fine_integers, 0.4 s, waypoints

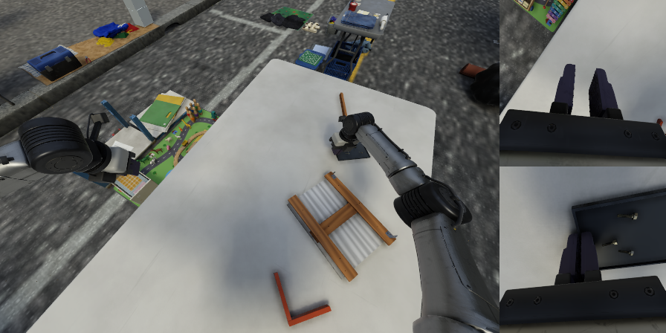R 645 -396 15, 0 -1 -100, 11 -99 1, 3. L 433 326 244, 26 0 -97, 0 -100 0, 21. Base. Head 0 62. Camera 224 -1 647, 47 0 -88, 0 -100 0
64473,-39583,1520,31277,1729,-8,286,43290,32581,24378,-31123,6,-4039,2104,0,0,0,-9,10826

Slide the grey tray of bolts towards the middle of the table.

64285,-26921,1422,31364,1121,20,6,43262,32796,24414,-31107,10,-4034,2104,-7,-9,1,-37,10817
